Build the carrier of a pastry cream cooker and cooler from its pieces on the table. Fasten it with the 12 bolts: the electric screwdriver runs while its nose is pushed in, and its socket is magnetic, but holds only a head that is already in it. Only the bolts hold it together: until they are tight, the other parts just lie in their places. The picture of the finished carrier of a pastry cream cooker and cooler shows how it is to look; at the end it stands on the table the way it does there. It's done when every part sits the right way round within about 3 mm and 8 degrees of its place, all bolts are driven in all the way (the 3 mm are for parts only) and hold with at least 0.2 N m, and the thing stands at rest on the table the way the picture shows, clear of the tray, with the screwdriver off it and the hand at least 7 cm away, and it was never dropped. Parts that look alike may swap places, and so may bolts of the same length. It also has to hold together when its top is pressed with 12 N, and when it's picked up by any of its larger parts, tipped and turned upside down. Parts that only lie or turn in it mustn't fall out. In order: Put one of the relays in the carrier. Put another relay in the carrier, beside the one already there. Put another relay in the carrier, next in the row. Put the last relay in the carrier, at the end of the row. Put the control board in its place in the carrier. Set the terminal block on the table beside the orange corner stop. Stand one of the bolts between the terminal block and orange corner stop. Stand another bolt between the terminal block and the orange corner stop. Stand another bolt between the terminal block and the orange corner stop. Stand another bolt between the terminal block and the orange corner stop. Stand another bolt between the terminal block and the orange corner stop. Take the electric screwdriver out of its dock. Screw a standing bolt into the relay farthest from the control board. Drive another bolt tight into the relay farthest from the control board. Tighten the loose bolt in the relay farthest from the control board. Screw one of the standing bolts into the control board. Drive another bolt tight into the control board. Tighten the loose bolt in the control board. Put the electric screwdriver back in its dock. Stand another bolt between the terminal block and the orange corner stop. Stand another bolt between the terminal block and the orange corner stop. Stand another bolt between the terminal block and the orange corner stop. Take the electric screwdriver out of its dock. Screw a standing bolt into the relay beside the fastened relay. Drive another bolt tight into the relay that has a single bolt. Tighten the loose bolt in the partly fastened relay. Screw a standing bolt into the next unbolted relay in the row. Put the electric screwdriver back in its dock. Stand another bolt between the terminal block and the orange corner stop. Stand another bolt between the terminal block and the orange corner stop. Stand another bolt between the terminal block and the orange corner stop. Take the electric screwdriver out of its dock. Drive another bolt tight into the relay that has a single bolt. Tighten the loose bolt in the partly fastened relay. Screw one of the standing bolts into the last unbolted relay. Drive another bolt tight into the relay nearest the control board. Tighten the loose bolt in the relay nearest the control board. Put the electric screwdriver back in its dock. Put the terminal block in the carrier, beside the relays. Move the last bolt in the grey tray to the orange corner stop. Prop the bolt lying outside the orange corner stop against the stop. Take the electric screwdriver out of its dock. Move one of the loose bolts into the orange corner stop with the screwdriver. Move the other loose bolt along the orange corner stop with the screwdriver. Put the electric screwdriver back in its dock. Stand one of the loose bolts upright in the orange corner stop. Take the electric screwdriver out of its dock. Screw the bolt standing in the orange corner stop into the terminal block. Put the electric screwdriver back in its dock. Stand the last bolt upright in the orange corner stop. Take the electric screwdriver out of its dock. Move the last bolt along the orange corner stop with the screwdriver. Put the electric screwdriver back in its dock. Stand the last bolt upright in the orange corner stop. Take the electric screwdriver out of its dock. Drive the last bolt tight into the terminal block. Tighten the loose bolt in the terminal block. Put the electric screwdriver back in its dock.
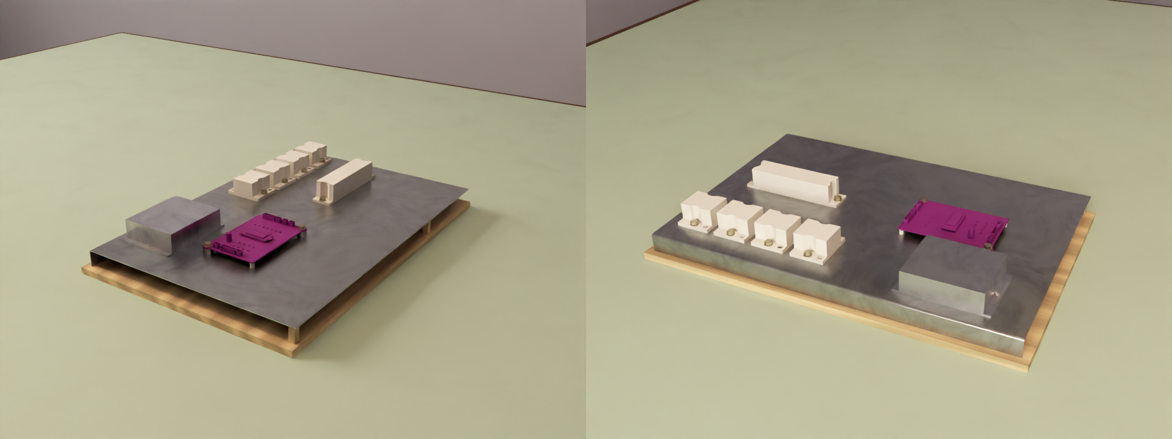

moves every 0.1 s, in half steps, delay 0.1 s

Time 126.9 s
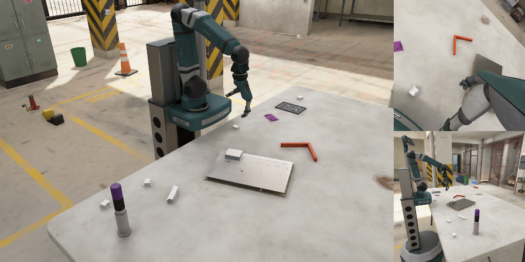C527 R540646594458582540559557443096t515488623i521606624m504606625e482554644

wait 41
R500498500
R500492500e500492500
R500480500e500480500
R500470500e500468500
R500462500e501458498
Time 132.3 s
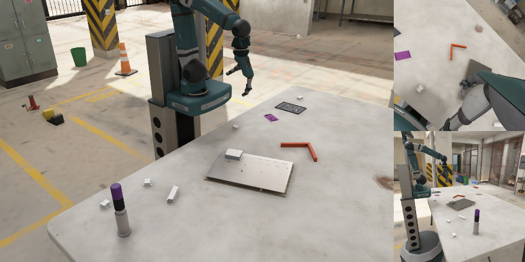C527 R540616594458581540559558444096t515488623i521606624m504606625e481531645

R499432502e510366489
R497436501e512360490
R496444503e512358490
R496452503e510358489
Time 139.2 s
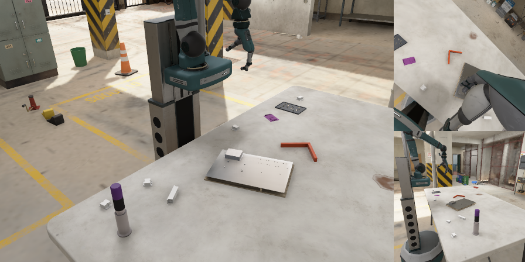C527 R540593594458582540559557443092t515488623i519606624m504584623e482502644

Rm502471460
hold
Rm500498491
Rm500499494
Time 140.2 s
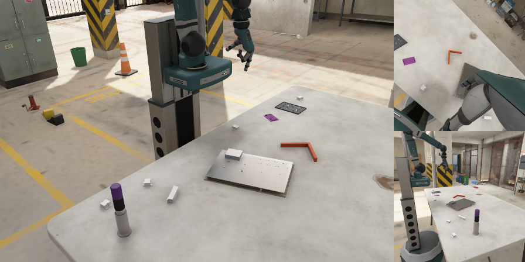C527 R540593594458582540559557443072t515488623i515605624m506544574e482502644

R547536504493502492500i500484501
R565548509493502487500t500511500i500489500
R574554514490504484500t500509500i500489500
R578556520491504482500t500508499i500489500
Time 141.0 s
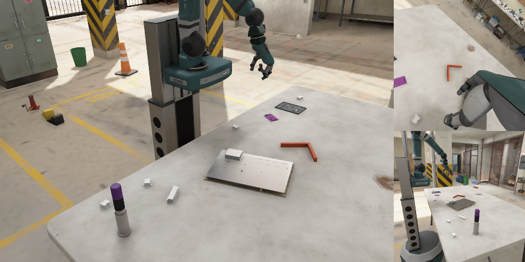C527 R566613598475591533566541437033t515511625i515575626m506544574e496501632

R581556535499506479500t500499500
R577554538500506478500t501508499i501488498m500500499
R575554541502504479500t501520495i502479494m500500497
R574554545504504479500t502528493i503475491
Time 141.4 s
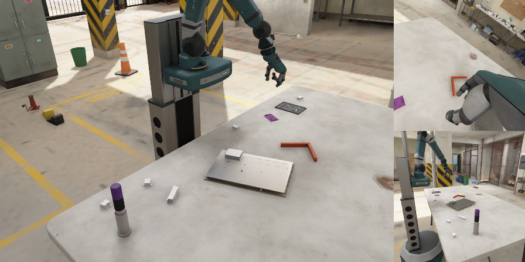C527 R584625605490594533569531434025t515517625i516570625m506544574e511503626

R575556546505504478500t499499501i499509502m500500501
R573558547505506478500i498518505
R569556549507506479500
R569554554508504480500
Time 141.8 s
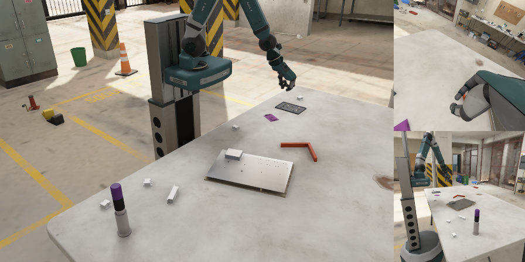C527 R602639616506593537571522433014t515526624i516567625m506544574e533511624

R567552557510504480500
R564552558510504480500
R563552560512502481500
R562552564512502481500
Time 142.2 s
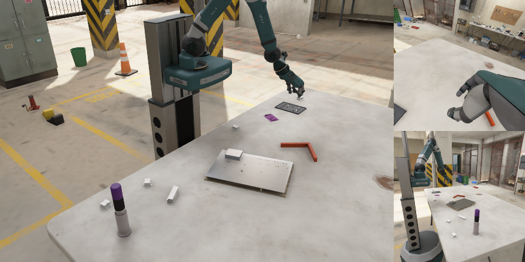C527 R617650628519588543572517433020t515523625i515571626m506544574e550521627

R558552562514502482500
R550550560514502482500
R542544553513502484500
R531532541510502489500
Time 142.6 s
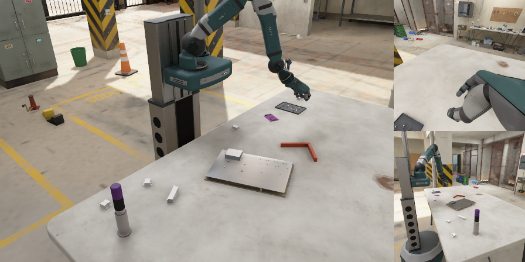C527 R629661641530581550573515433020t515522625i515571626m506544574e562534633

R522520527506502492500
hold
R503502504
R500500500500500500500
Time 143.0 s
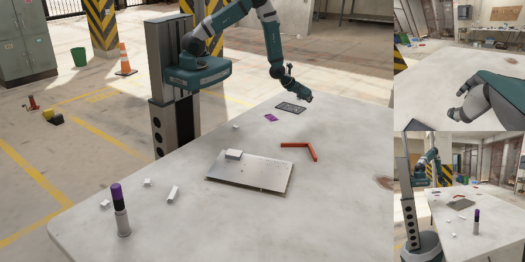C527 R633665646533578553573514433020t515522625i515571626m506544574e565538635

hold
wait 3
B500500498
R499500493500502500500 B500500492
R498500481500504500500 B500500482
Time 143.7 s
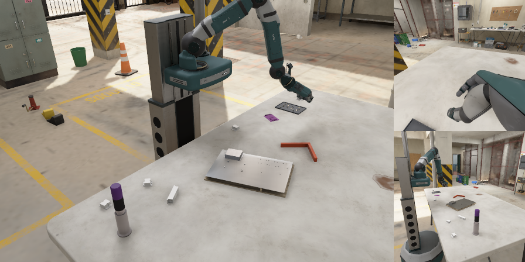C527 R633665644534578553572514432020t515522625i515571626m506544574e565538634

R498500468500506500500 B500500472
R498500459500508500500 B500500462
R496500456500510500500 B500500454
R494500458500508500500 B500500446
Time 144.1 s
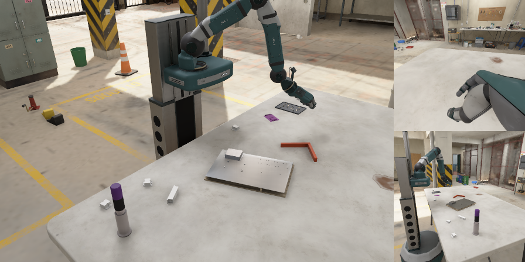C527 R632665624541578547562514423020t515522625i515571626m506544574e564538625

R493498461500508500500 B500500439
R491498463500508500500 B500500433
R490500468500506500500 B500500428
R490500473500504500500 B500500425
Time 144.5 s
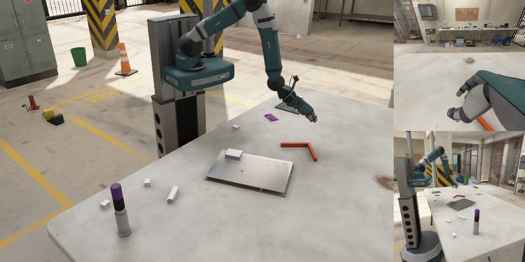C527 R623665588551578536541514410020t515522625i515571626m506544574e558538607

R489500478500504500500 B500500421
R490500483500504500500 B500500420
R492500490 B500500420
B500500421
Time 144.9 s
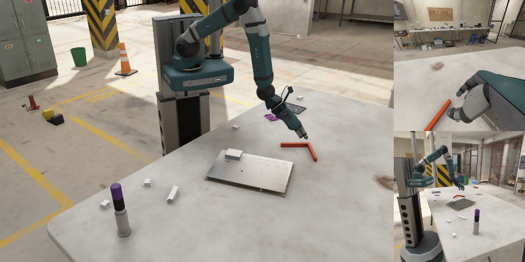C527 R600665550559578519513514402020t515522625i515571626m506544574e542537584

B500500423
R502498502 B500500426
R507498507500498500500 B500500431
R514500513500496500500 B500500438
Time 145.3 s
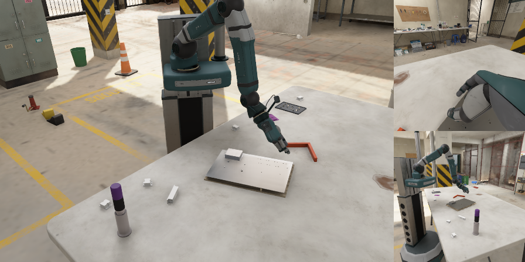C527 R577665526562578506491514401020t515522625i515571626m506544574e528537573

R520500517500494500500 B500500445
R523500517500494500500 B500500453
R527500519500494500500 B500500461
R531500521500492500500 B500500470
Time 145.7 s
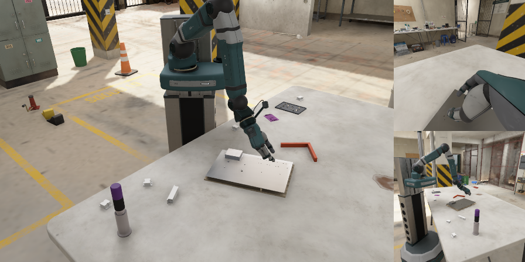C527 R565665518562578500481514403020t515522625i515571626m506544574e521538569

R533500522500492500500 B500500480
R535500525500492500500 B500500490
R535500524500492500500 B498500496
R528500519500494500500 B492500494
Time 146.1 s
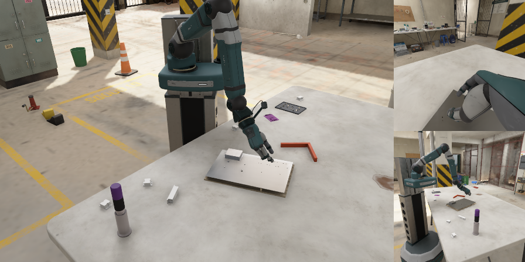C527 R566665518563578500482514403020t515522625i515571626m506544574e520538569

B484500489
R496498500 B477500483
R484498493500504500500 B469501477
R477500488500506500500 B462501470
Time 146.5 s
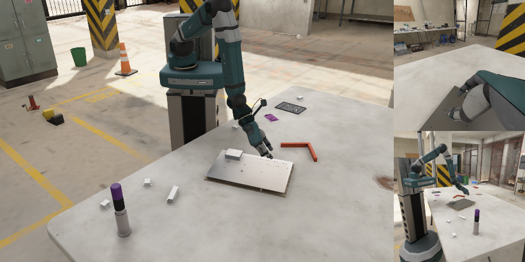C527 R562665524562578498478515404020t515522625i515571626m506544574e519538578

R475498489499506498500 B455501466
R479498492498504501500 B449502462
R480500492498504501500 B444502458
R480500492500504500500 B440502456
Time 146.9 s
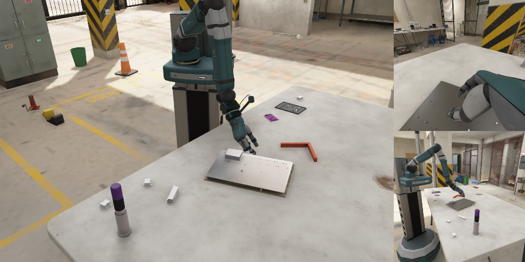C527 R550665534562578489466514407020t515522625i515571626m506544574e515538589

R484500495500504500500 B436503452
R483498496500504500500 B433503448
R485498498 B431503449
R490500498 B429504448
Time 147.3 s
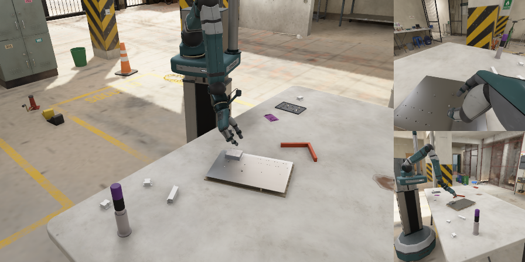C527 R534665554558578477448514416020t515522625i515571626m506544574e511537618

R493500499500502500500 B429504446
B430504449
R501500498500500500500 B431503450
R506500499 B434503452
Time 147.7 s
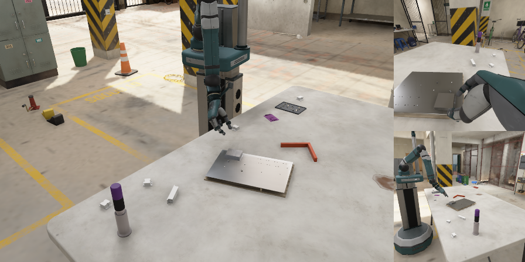C527 R526665574554578469436514425020t515522625i515571626m506544574e512537638

R506500499500498500500 B436503452
R506500499 B440503455
R510500499500498500500 B445503459
R517500498500496500500 B451502465
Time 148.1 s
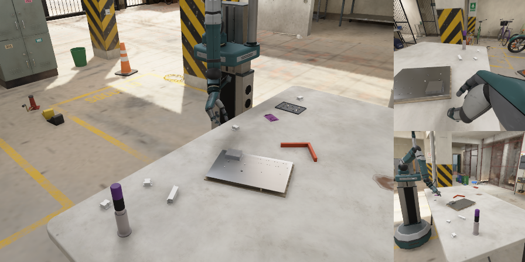C527 R524664598549578461426514435020t515522625i515571626m506544574e520538665

R521502494500496500500 B457502470
R522502495500496500500 B464501474
R521500496500496500500 B471501479
R523500496500496500500 B478501484
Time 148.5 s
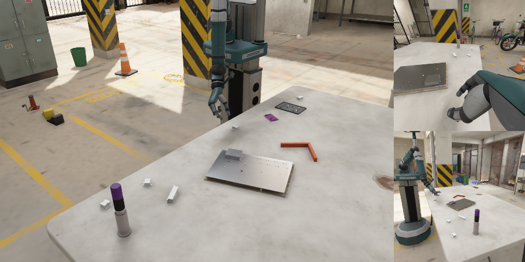C527 R529665609547578459423514438020t515522625i515571626m506544574e528538678

R523500496500496500500 B486501489
R526502495500494500500 B493501495
R524502494
R518500496500496500500
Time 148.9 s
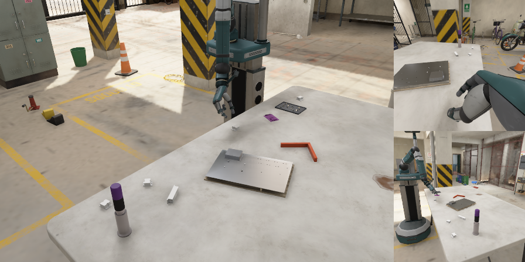C527 R534665611548578459424514437020t515522625i515571626m506544574e532538680

R511500498
R506500500
hold
hold
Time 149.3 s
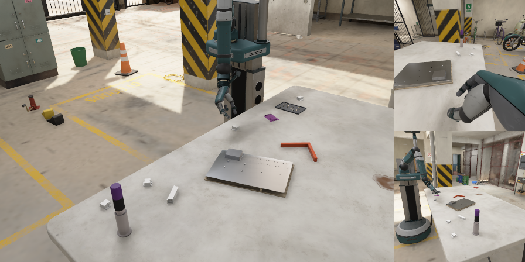C527 R536665611548578460424514436020t515522625i515571626m506544574e533538680

R502498501
R502498501500500500500
R503500499
R500500500 B500500500
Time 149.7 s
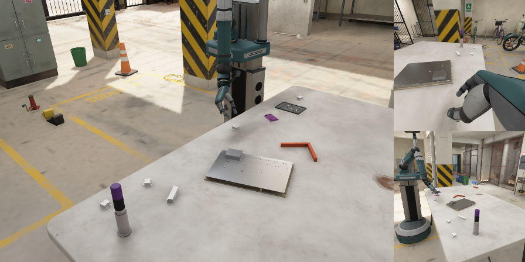C527 R536665611549578460424514436020t515522625i515571626m506544574e533538680

hold
hold
hold
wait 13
R500510500
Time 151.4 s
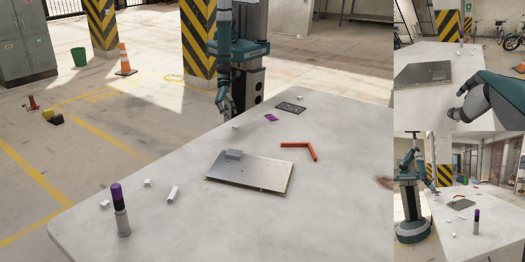C527 R536665611548578460424514436020t515522625i515571626m506544574e533538680

R499538502
R499564502
R499578502
R500576504
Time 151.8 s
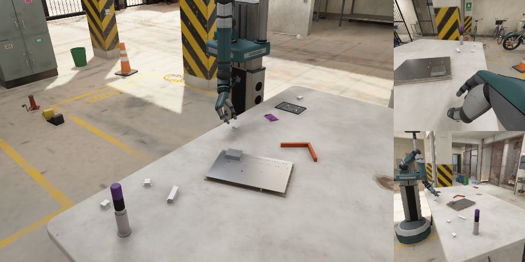C527 R536674611549578460424514436020t515522625i515571626m506544574e533544676

R500562504500500500500
R499540502
R498518499
R497504501
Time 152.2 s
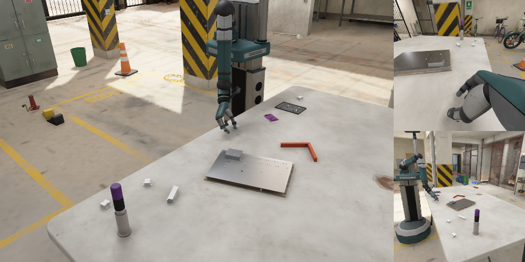C527 R536686612549578460425514436020t515522625i515571626m506544574e532556671

hold
hold
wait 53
R504498508497498501500
R513494528493496502500
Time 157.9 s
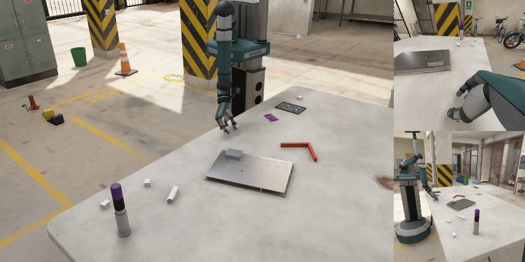C527 R536686612548578460425514436020t515522625i515571626m506544574e532557670

R519492547490494505500
R520492554487492506500
R520496554487492506500
R522504551488492504500
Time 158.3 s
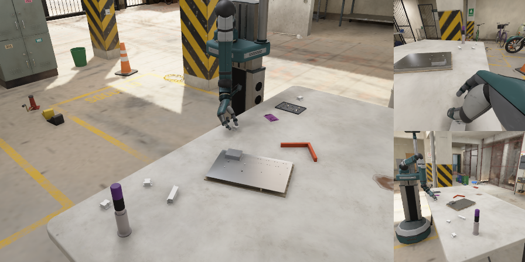C527 R539685622548576456427506431020t515522625i515571626m506544574e534557670

R521512542490494503500
R514520524493496502500
R507526509
R504524501
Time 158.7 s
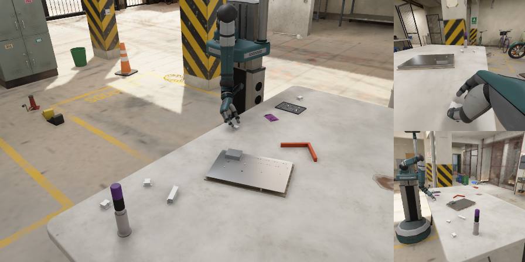C527 R542687629547575453430500429020t515522625i515571626m506544574e535562668

R502518501
hold
R500502500
hold
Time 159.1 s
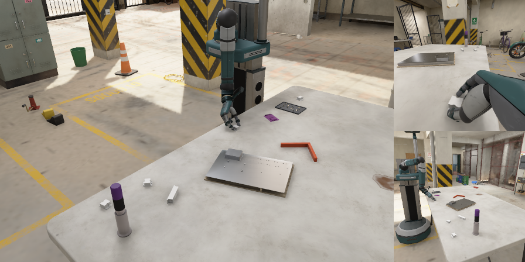C527 R543691629548574453430500429020t515522625i515571626m506544574e536566667

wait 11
Rt500507500i500494500
hold
Rt500507500i500494500
Rt500506500i500494500
Rt500505500i500494500
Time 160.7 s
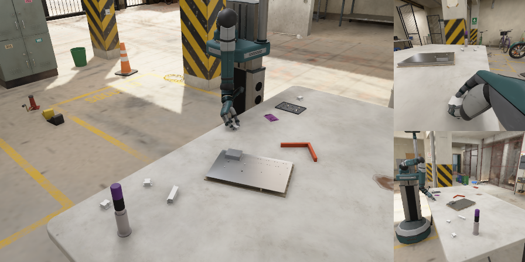C527 R543691629548574453430500429011t515529625i516565626m506544574e536566667

Ri500494500
Rt500504498i500495498
Rt501508497i501493497m500500497
hold
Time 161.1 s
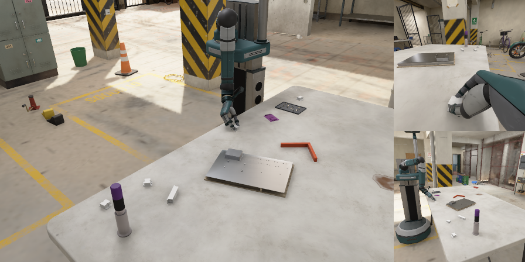C527 R543691629548574453430500429007t515531625i515562626m506544574e536566667

Rt501510498i501492498m500500497
Rt500509498m500500497
Rt500508498m500500497
Rm500500497
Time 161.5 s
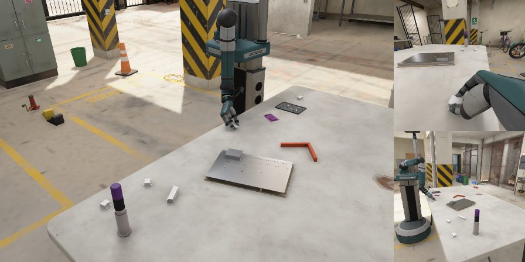C527 R543691629548574453430500429006t515532624i515562626m506544570e536566667

Rm500500497
Rm500500497
Rt501508498m500500497
Rm500500497
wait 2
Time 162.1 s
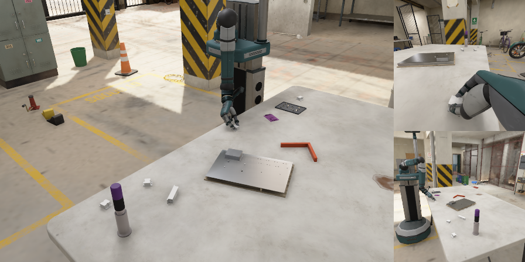C527 R543691629548574453430500429006t515532624i515562626m506544565e536566667

hold
R500496500
R500480500
R502464501503496503500
R510458502513484516500
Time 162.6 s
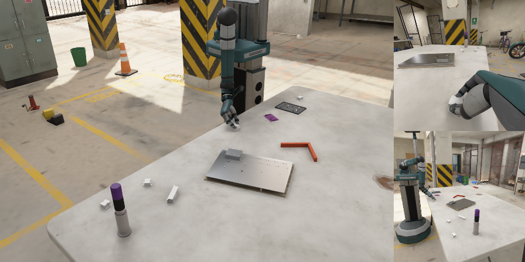C527 R543687629547575454431500428006t515532624i515562626m506544564e536561669

R519462501522472527500
R525472501526464533500
R529484502530458534500
R529488502531456533500
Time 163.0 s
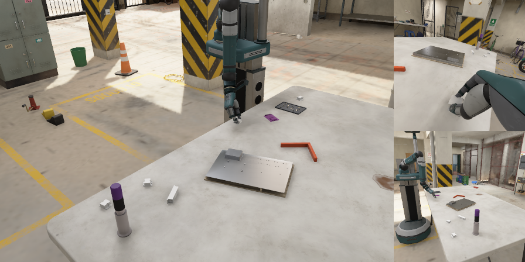C527 R547681630536591481451501413006t515532624i515562626m506544564e539547674

R528488504531454531500
R530490507529452530500
R530490507528450527500
R530490505527450525500
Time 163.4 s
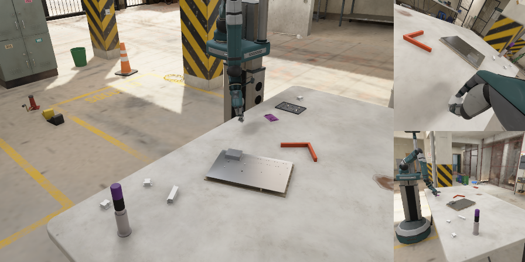C527 R552680633519598508480512403006t515532624i515562626m506544564e543541678

R530492507528448523500
R530492507527446520500
R530492507527446519500
R529494508526446516500
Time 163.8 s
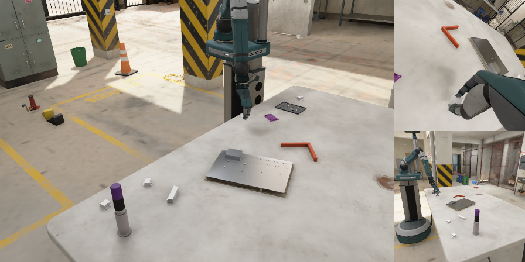C527 R557678635494595530515531406006t515532624i515562626m506544564e547538680

R528494510526446516500
R528494510527446514500
R527496512526444512500
R527496514526444510500
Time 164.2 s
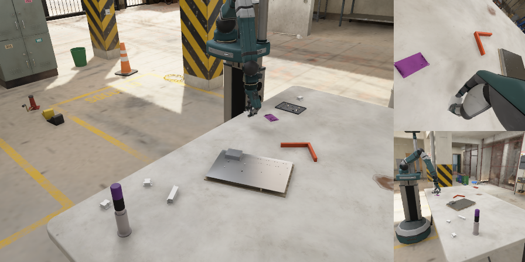C527 R562676638465584541549553431006t515532624i515562626m506544564e554541679

R527496514527444508500
R525494513528446506500
R524494515528446504500
R522492516529444502500
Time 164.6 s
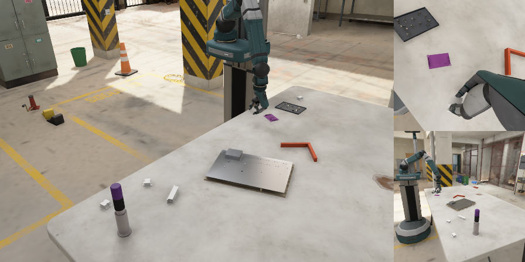C527 R567675640447575539566565464006t515532624i515562626m506544564e559545678

R522492516530444500500
R522494515530446498500
R520494514531446497500
R520494516532448495500
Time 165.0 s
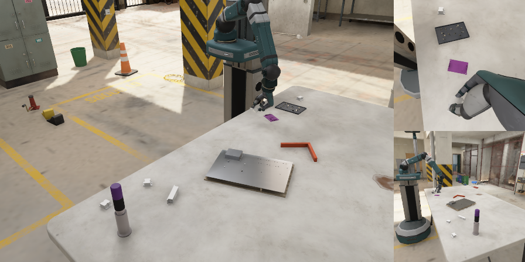C527 R572673644431567527572567515006t515532624i515562626m506544564e566552676

R519492518534448493500
R520490516535450492500
R518492515536450490500
R520492516538452489500
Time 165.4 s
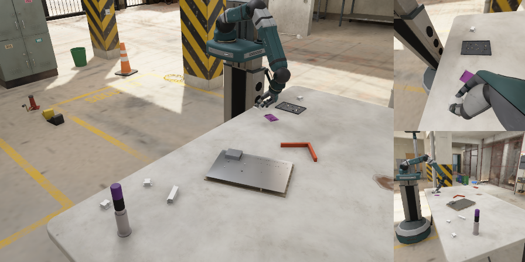C527 R576671647427566517562553558006t515532624i515562626m506544564e572559676

R520490514539454487500
R520490514540454485500
R519490513542456484500
R517490513540462485500
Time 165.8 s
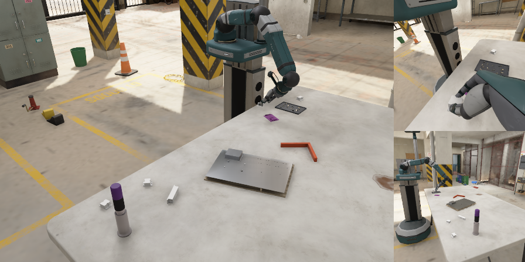C527 R580669649429570512543529585006t515532624i515562626m506544564e576566676

R515492512537468486500
R512494509530476488500
R509496505521484491500
R503498503510492495500
